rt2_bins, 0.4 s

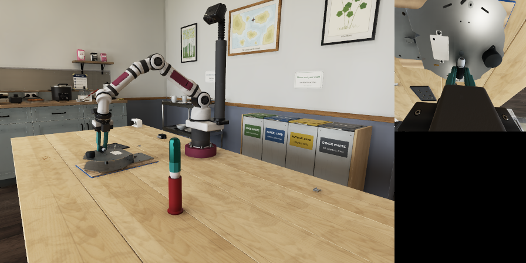R 480 -127 79, 2 -26 -97, 100 9 0, 18. Camera 809 1027 377, -60 -78 -19, -80 61 1

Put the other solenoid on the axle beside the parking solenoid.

0 127 128 126 128 128 128 217
